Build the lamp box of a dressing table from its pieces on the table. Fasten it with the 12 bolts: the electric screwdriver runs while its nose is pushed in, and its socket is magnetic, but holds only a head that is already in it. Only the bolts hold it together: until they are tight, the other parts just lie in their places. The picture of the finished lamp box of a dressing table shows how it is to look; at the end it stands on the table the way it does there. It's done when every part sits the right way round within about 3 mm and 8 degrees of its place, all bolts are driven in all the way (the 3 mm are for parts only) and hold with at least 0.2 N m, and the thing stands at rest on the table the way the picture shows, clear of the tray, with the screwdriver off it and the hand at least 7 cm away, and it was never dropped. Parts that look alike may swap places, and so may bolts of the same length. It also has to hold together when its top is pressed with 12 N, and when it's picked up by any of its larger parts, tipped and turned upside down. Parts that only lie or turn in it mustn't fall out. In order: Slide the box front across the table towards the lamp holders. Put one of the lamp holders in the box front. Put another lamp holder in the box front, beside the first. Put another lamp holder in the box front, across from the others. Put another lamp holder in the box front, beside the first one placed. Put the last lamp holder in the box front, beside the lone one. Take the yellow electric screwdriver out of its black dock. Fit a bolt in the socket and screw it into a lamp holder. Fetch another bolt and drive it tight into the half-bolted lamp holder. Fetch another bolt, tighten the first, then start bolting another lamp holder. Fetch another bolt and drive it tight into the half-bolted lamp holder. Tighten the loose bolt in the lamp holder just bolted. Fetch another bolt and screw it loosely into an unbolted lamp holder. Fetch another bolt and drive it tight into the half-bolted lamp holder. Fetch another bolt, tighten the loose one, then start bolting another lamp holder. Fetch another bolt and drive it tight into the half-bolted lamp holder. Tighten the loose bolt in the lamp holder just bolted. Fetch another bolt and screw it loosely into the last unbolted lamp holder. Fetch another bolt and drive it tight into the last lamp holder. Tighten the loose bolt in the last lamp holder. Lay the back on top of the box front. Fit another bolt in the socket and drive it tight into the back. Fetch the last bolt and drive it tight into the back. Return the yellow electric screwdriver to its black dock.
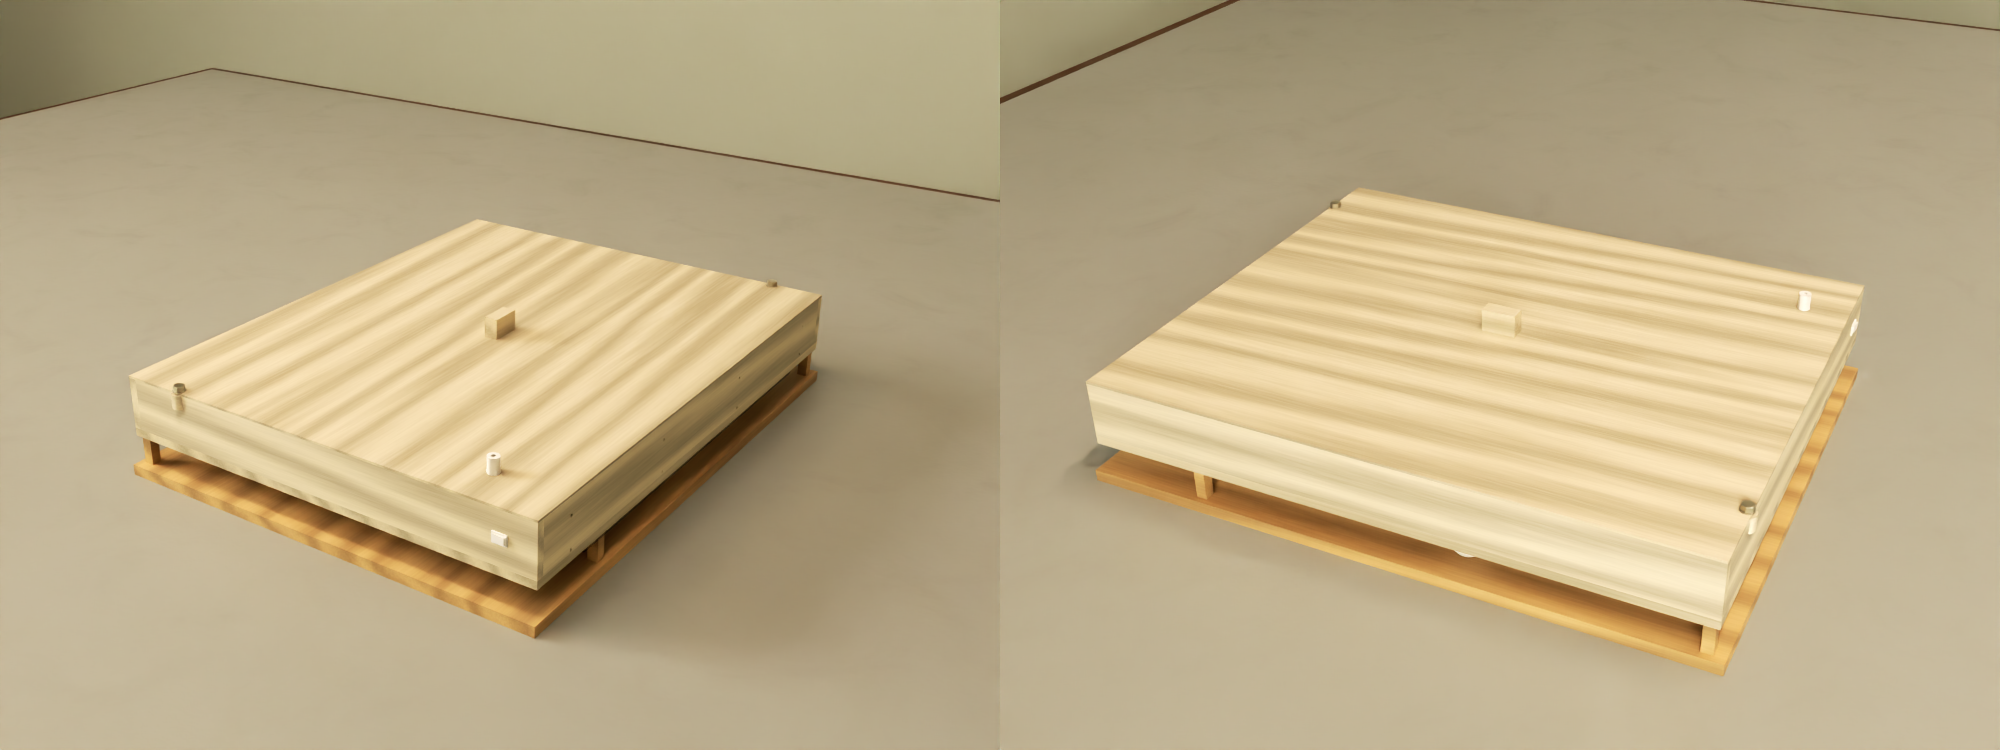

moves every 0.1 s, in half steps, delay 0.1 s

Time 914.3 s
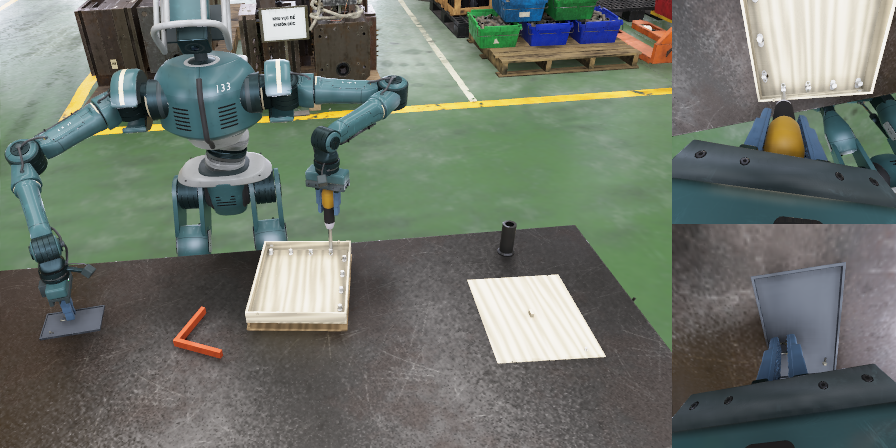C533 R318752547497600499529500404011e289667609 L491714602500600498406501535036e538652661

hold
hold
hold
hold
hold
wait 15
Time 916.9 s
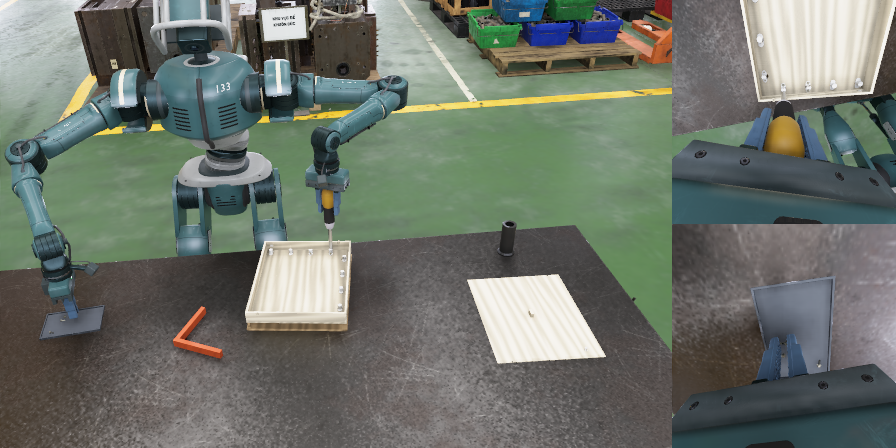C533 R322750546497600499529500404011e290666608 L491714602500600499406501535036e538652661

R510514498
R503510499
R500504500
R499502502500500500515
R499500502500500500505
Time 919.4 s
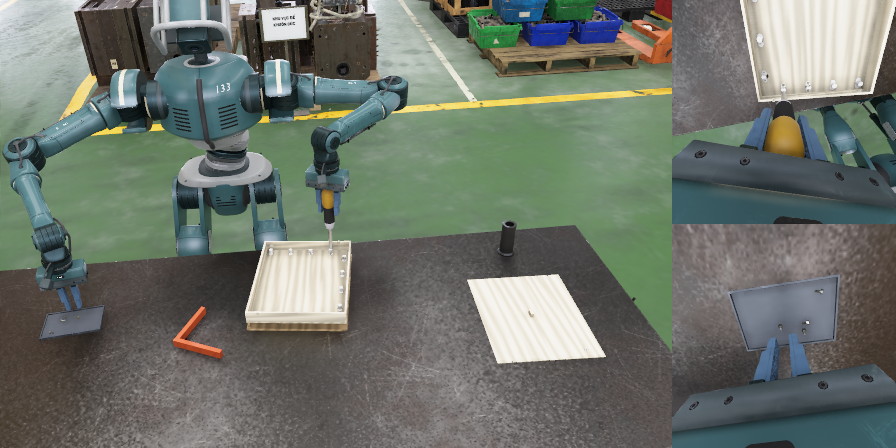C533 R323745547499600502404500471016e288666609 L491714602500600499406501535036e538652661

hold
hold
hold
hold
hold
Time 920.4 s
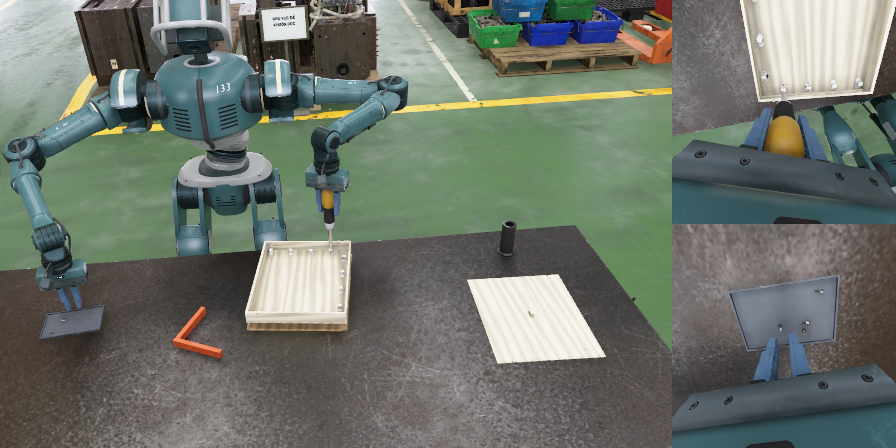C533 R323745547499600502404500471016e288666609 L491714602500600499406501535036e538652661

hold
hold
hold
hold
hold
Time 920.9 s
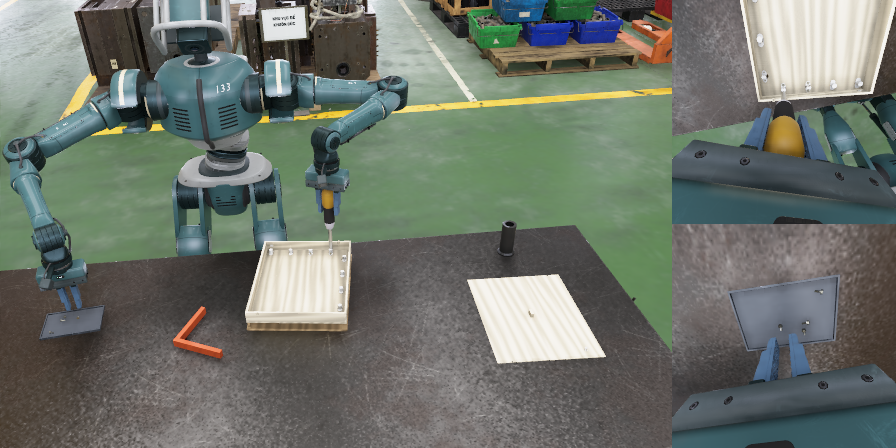C533 R323745547499600502404500471016e288666609 L491714602500600499406501535036e538652661

hold
hold
hold
hold
hold
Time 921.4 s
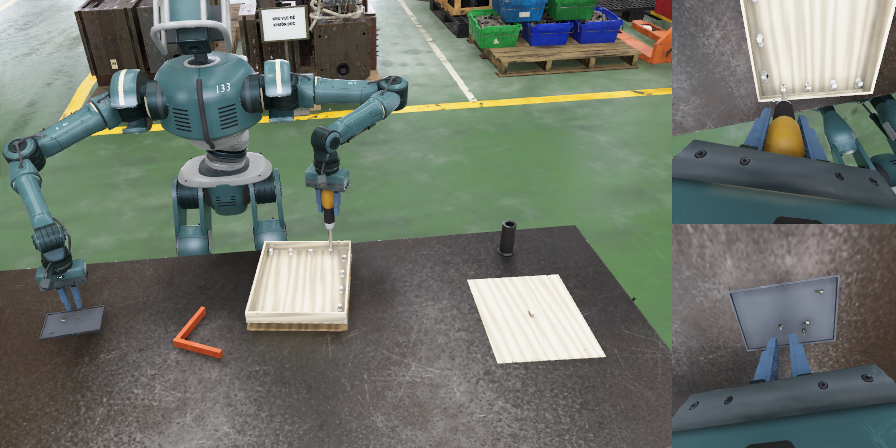C533 R323745547499600502404500471016e288666609 L491714602500600499406501535036e538652661

hold
hold
hold
hold
hold
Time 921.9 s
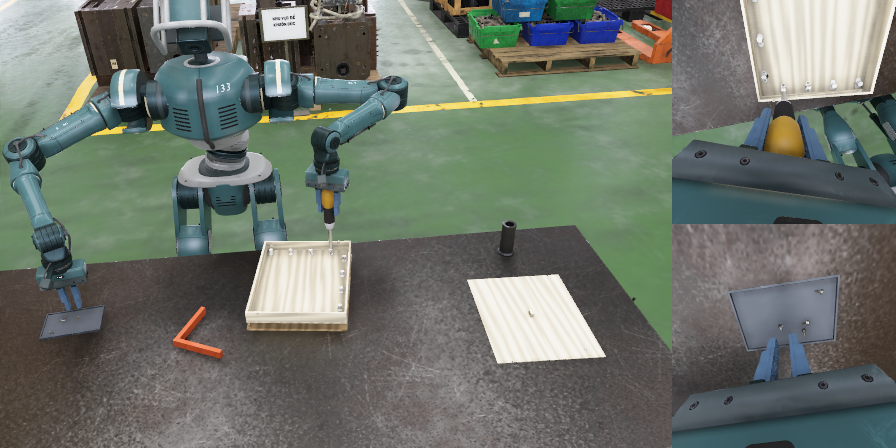C533 R323745547499600502404500471016e288666609 L491714602500600499406501535036e538652661

hold
hold
hold
hold
hold
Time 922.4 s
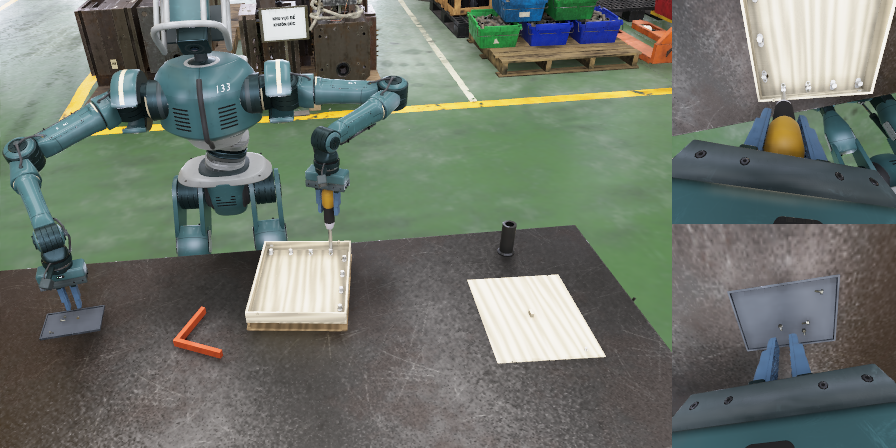C533 R323745547499600502404500471016e288666609 L491714602500600499406501535036e538652661

hold
hold
hold
hold
hold
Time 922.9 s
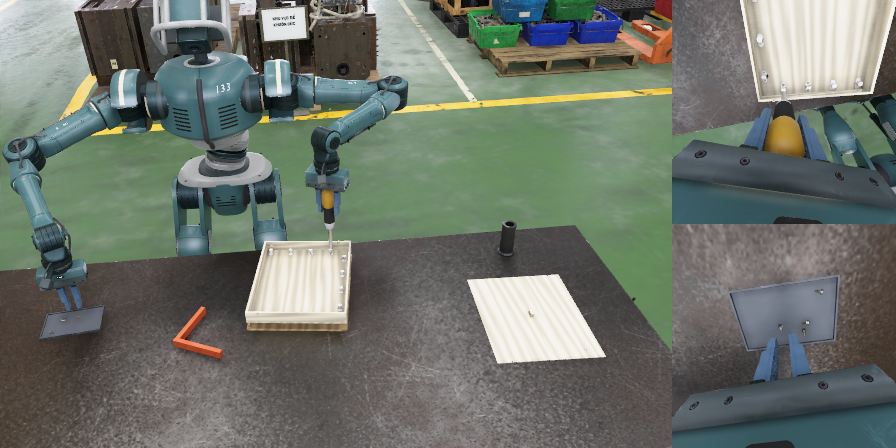C533 R323745547499600502404500471016e288666609 L491714602500600499406501535036e538652661

hold
hold
hold
hold
hold
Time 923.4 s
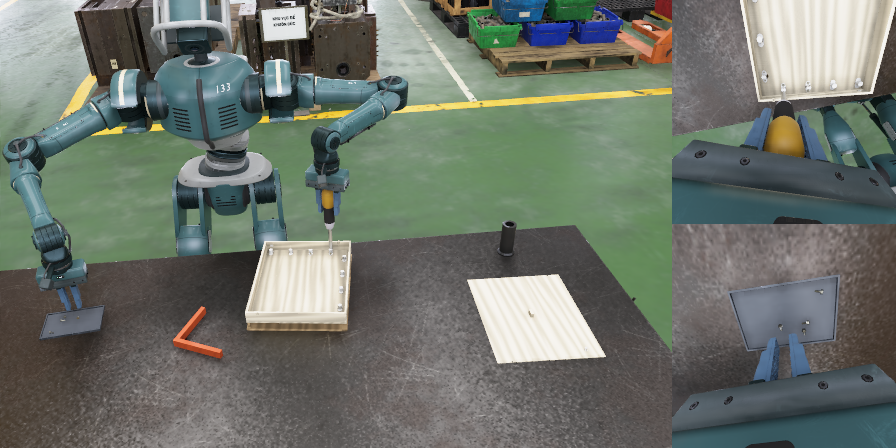C533 R323745547499600502404500471016e288666609 L491714602500600499406501535036e538652661

hold
L499504502502498501500
L499502502502496501500
L499500502502496501500
L499496502502496501500
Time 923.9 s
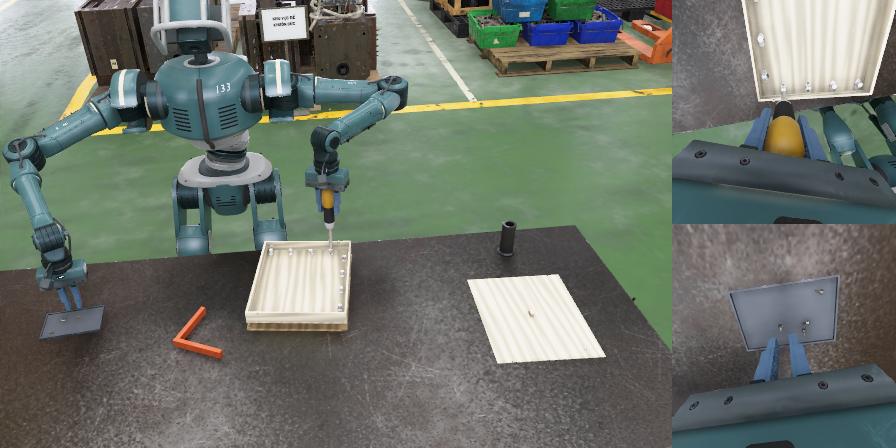C533 R323745547499600502404500471016e288666609 L491713602500600499406501533036e538652661

L499494502502496501500
L499490502502496501500
L499488502
hold
hold
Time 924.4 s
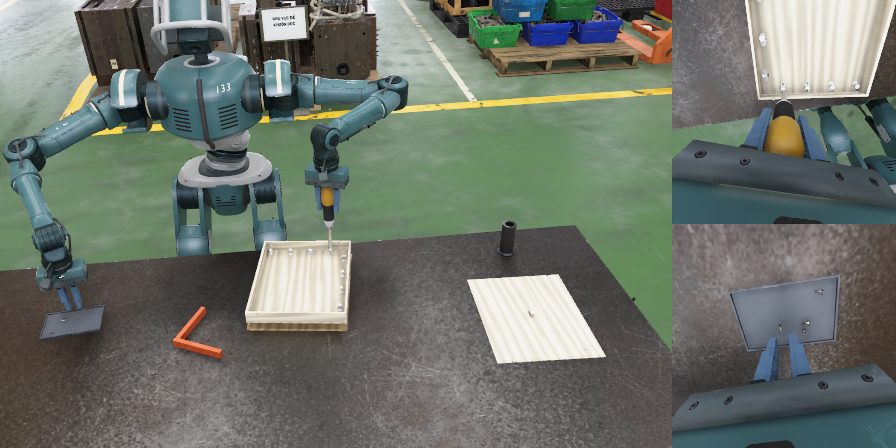C533 R323745547499600502404500471016e288666609 L491712603500600499405500530036e538652662

L502498501
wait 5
L500492500
L501484498
L501484498
L499488497
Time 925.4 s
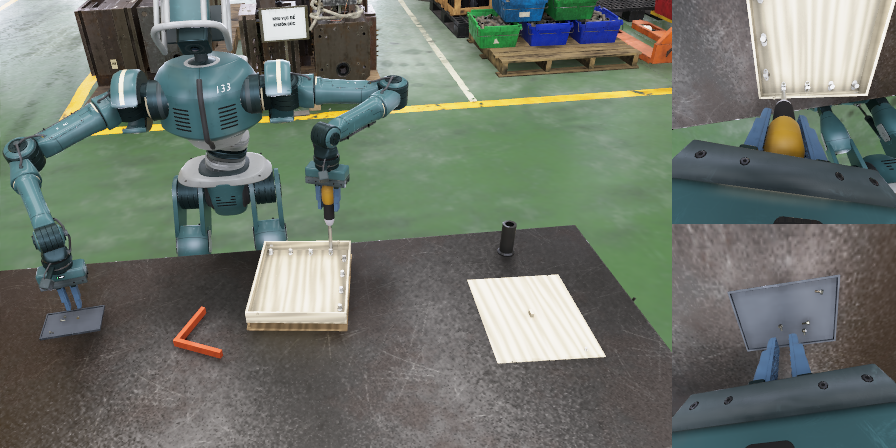C533 R323745547499600502404500471016e288666609 L491710602500600499405500530036e538651661

L498494490500502500500
L498498481500506500500
L498500478500506500500
L498498481498504499500
L498498490
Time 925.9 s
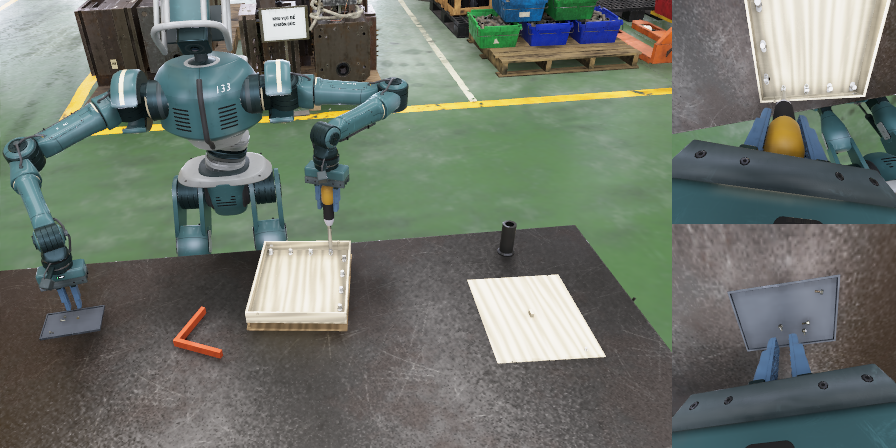C533 R323745547499600502404500471016e288666609 L491709599500600500406500533036e538652658

L499498497
hold
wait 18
L500502500
L502506501
L502508501
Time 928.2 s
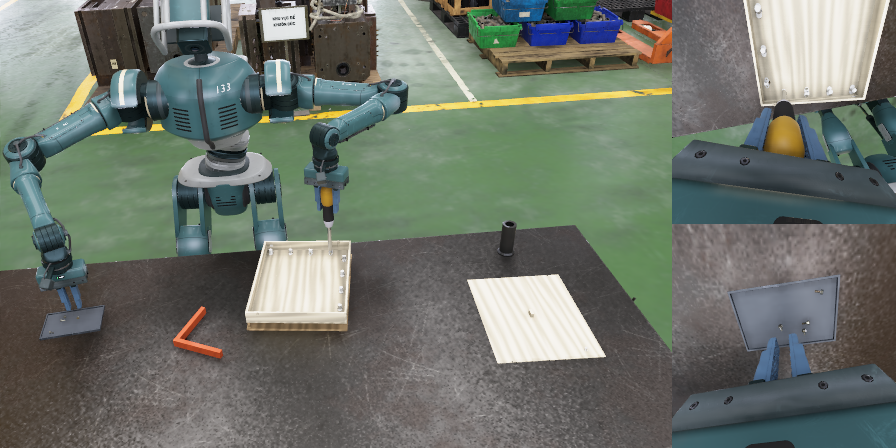C533 R323745547499600502404500471016e288666609 L491709598500600499406501534036e538653657

L502506501
L500506500
L500506500
L500504500
L500502500500502500500
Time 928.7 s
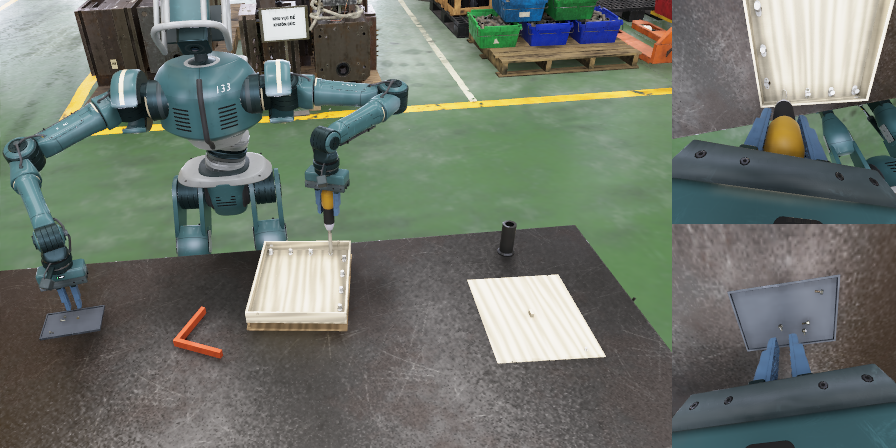C533 R323745547499600502404500471016e288666609 L491712598500600499406500534036e538653657

hold
L500500500
hold
hold
hold
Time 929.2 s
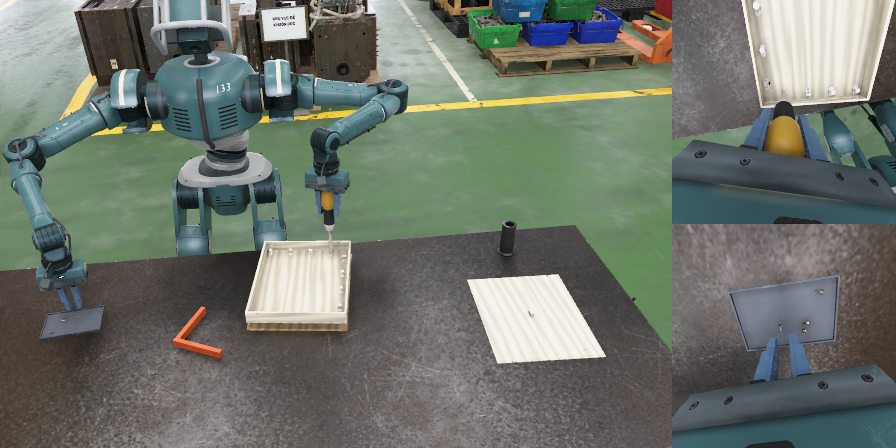C533 R323745547499600502404500471016e288666609 L491712598500600499406500535036e538653657

hold
hold
hold
hold
hold
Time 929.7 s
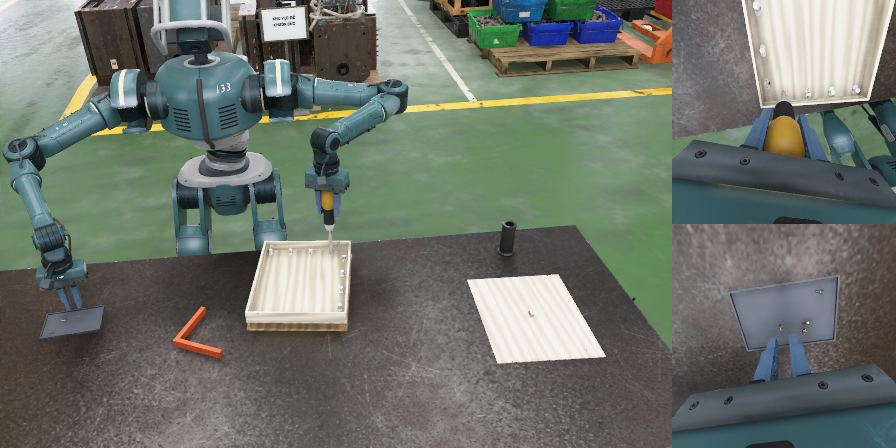C533 R323745547499600502404500471016e288666609 L491712598500600499406500535036e538653657

hold
hold
hold
hold
L500502500
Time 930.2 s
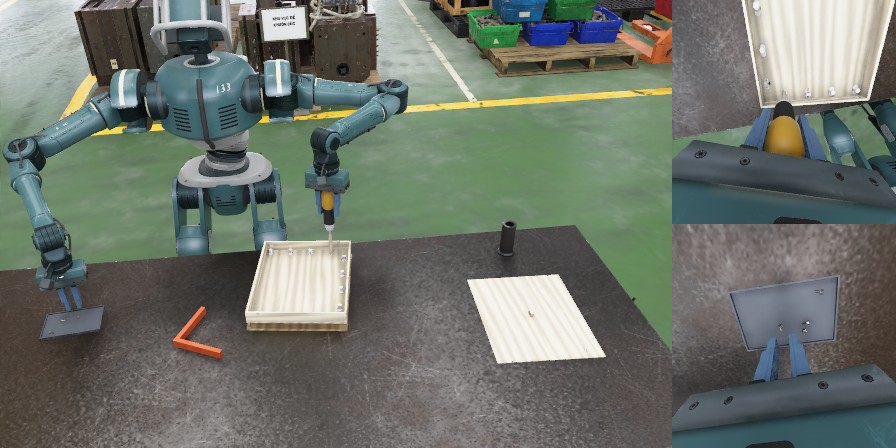C533 R323745547499600502404500471016e288666609 L491712598500600499406500535036e538653657

L500504500
L500508500
L500510500
L500512500
L500512500
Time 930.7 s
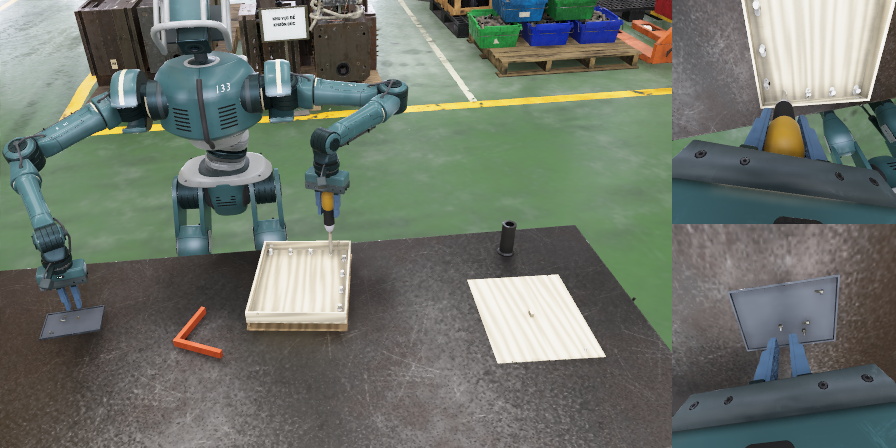C533 R323745547499600502404500471016e288666609 L491713598500600499406501535036e538653657

L500512500
L502512501
L500512500
hold
hold
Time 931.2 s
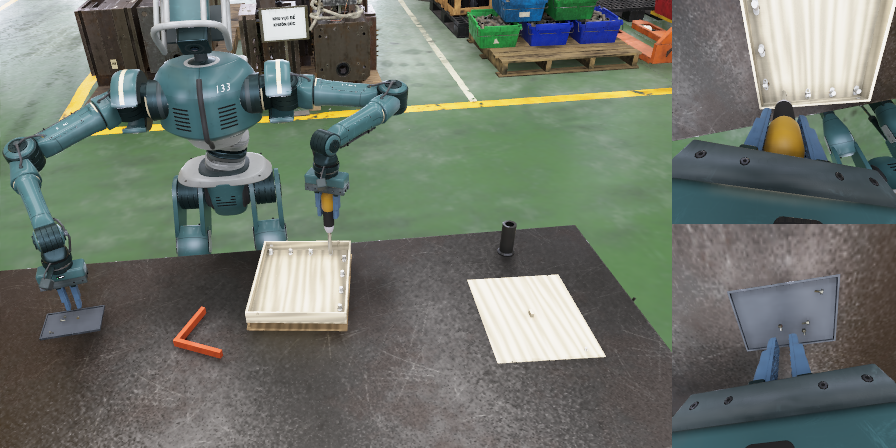C533 R323745547499600502404500471016e288666609 L491714598500600499406500535036e538653657

hold
hold
hold
hold
hold
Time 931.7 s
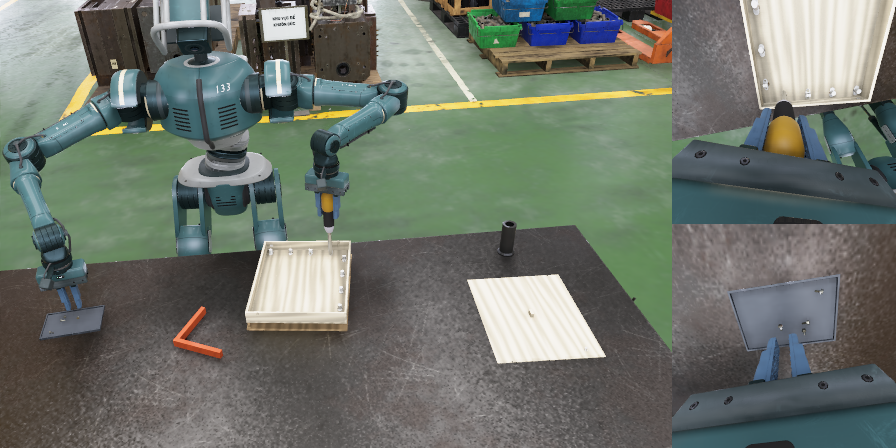C533 R323745547499600502404500471016e288666609 L491714598500600499406500535036e538653657

hold
hold
hold
hold
L502506501500500500500
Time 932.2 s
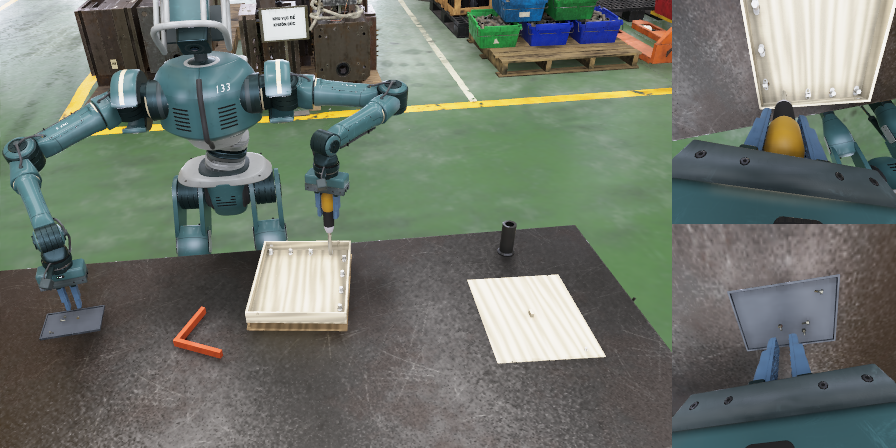C533 R323745547499600502404500471016e288666609 L491714598500600499406500535036e538653657

hold
hold
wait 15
L500504500500498500500
L500500500500496500500
L501498498500494500500
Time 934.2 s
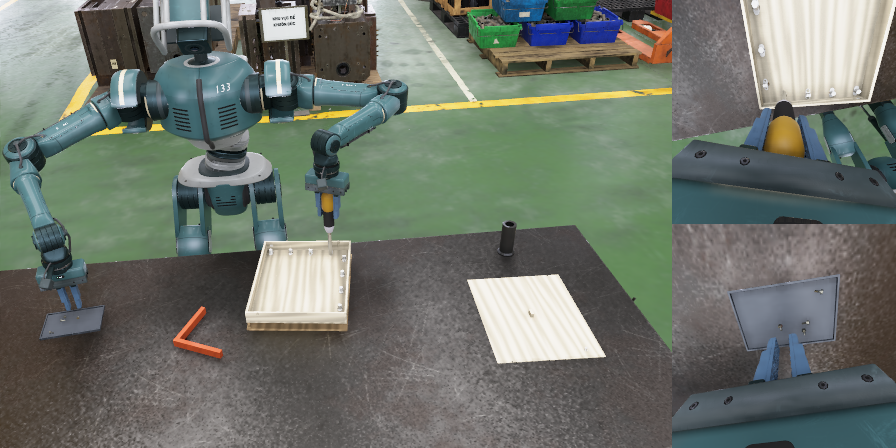C533 R323745547499600502404500471016e288666609 L491714598500600499406500534036e538653657

L501496498500494500500
L501494498
L500490500500498500500
L500488500
hold
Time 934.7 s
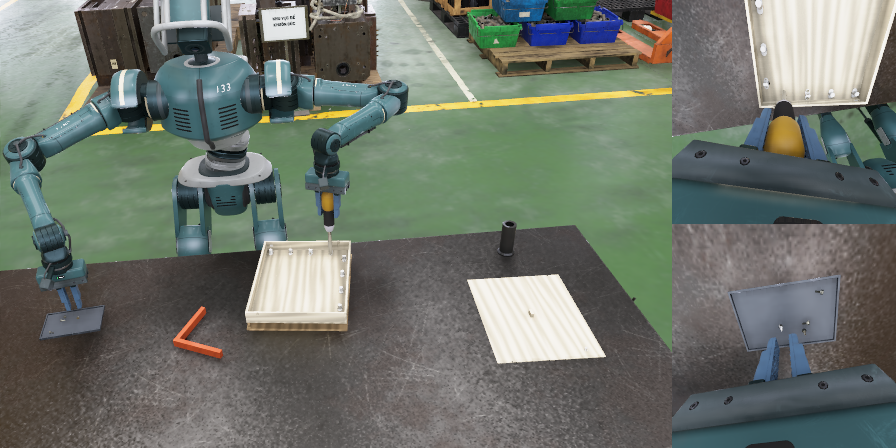C533 R323745547499600502404500471016e288666609 L491712598499600499405500531036e538653657

hold
hold
hold
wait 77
R500504500500500500493 L500492500
R502516501 L502480501
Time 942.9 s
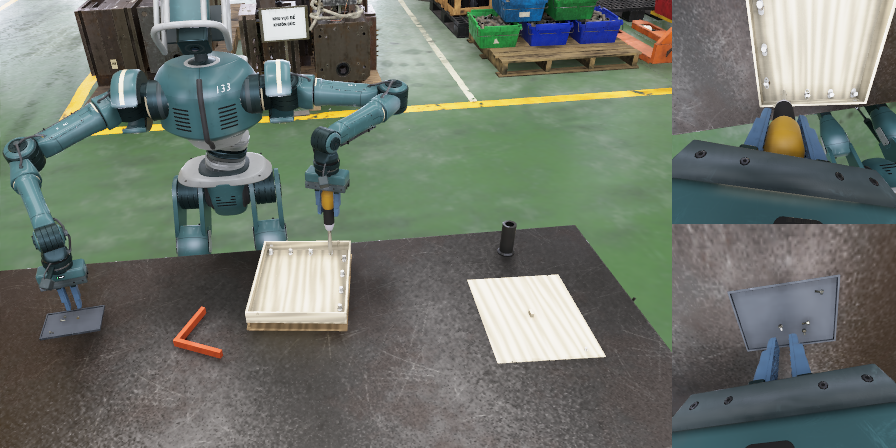C533 R323745547499600502404500471014e288666609 L491712598500600499405500530036e538653657

R504528500 L502472501
R503534499 L500472500
R501530498500502500500 L500480500
R500518500
R501508503
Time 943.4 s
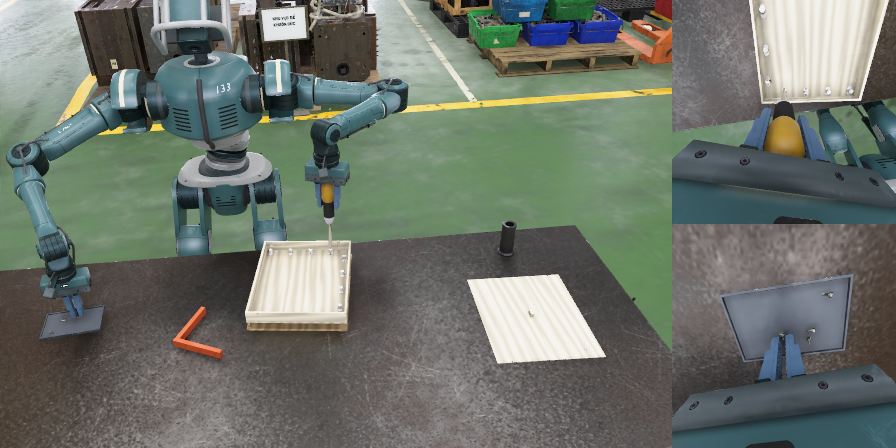C533 R323752547499600502404500472007e290669608 L491706598500600499405500530036e538652658

hold
hold
R502502501500500500493
hold
hold
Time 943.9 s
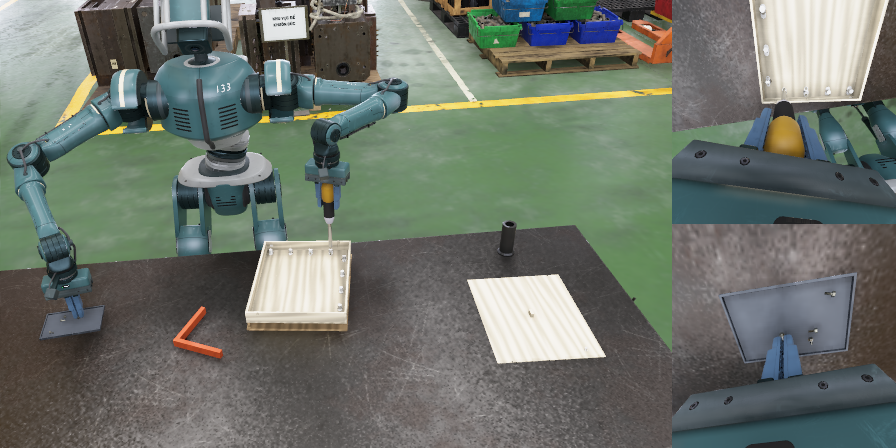C533 R324752547499600502404500472003e290669608 L491706598500600499405500530036e538652658

hold
hold
hold
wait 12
R497494501 L500488500
R496484503 L497476501
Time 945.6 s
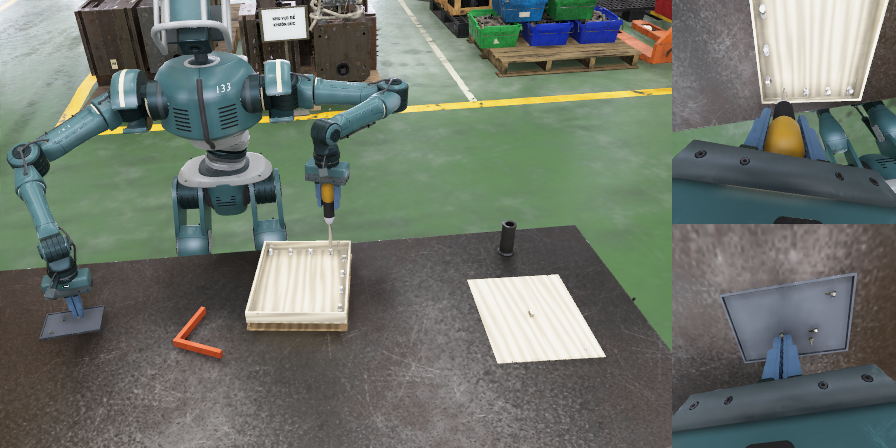C533 R324752547499600502404500472002e290669608 L491706598500600499405500530036e538652658

R508472502499494493500 L487466495
R528464503497488485500 L467464485
R553472507492478476500 L445470471e487502430
R575486512487468464500 L427480462500502500500
R587492514484464458500 L414490458
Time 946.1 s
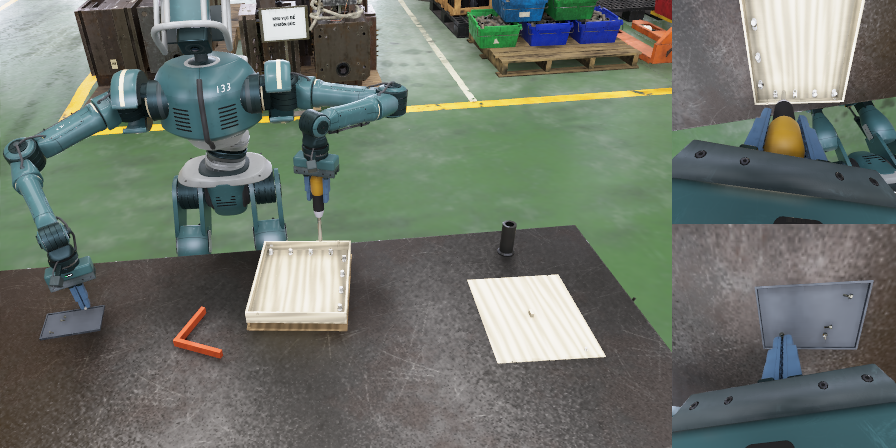C533 R332745549513599499409511460002e287667611 L482698593500600499405500530036e536652649

R593490512480464456500 L402498458
R593490512476464456500 L400502457
R595492513471464456500 L402502458500502500500
R595490513468466457500e502524514 L402498458
R594488510466470457500 L405496457
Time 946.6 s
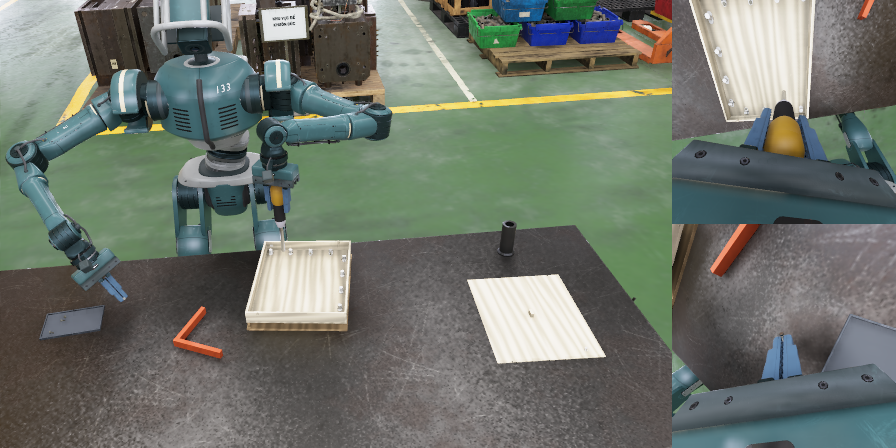C533 R356743553553584490438530428002e285672616 L456698582500600500405500532036e523656621

R594486510463472458500 L406498456497502501500
R594484515462474460500 L402500454
R593480517458476460500 L402496454500502500500
R591480516455478461500 L403494457
R586486513458484464500 L404494459
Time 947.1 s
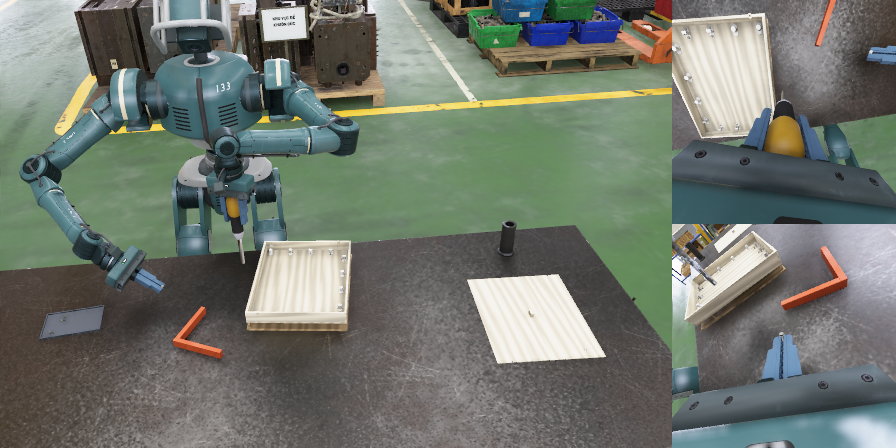C533 R381739557583553482469518407002e289684620 L430698569500600500406500533036e500656600

R579492509464488470500 L407496458497502501500
R570498505473492479500 L415500460
R559504499486496488500 L425506466
R543508495494498495500 L446510474
R527508496 L471510483
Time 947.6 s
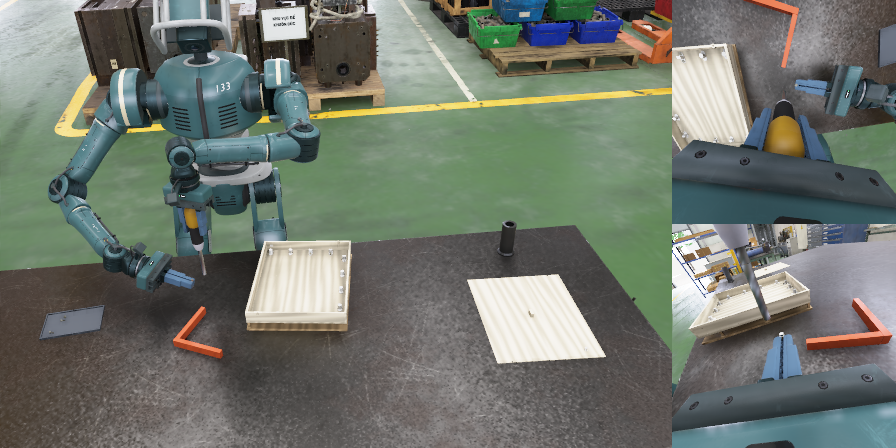C533 R400738558593529479478500402002e301702624 L407699559501600499406501534036e476654591

R514504498499500502500 L490508493
hold
hold
hold
hold
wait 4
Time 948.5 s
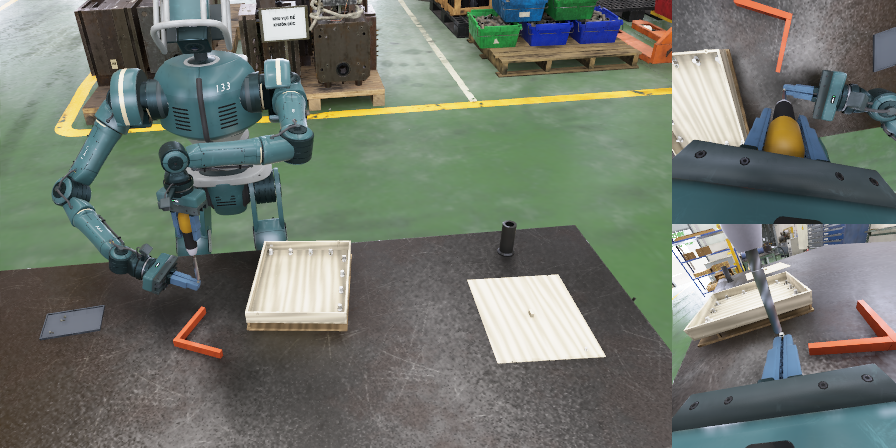C533 R403739558593529479479500402002e304703623 L405700558500600499406500534036e472655590

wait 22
L498498499
L497500496
L498500495
hold
hold
hold
hold
hold
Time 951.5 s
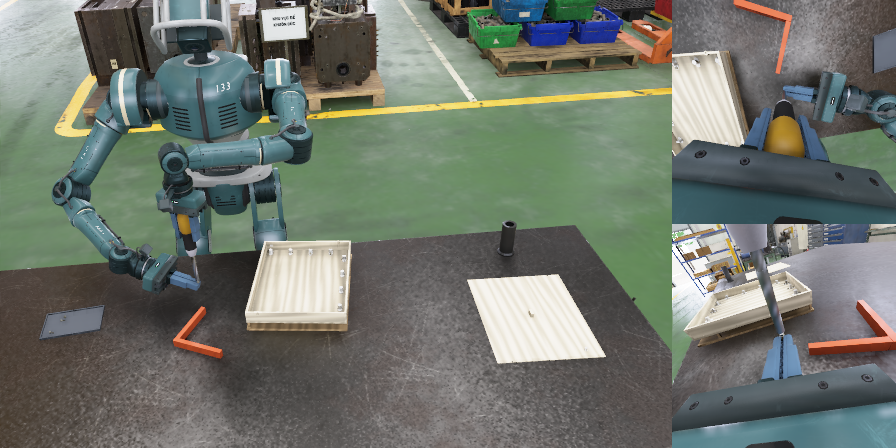C533 R403739558593529479479500402002e304703623 L405700557500600499406500534036e472655590

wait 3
L500500500
L500504500
L500508500
L500508500
L500508500
L500510500
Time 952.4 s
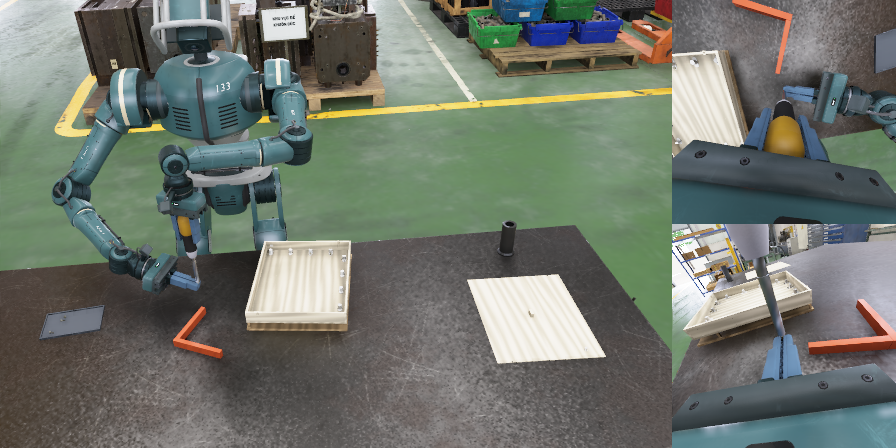C533 R403739558593530479479500402002e304703623 L404702557500600499406500534036e472656590

hold
hold
L500506500
hold
hold
L500508500
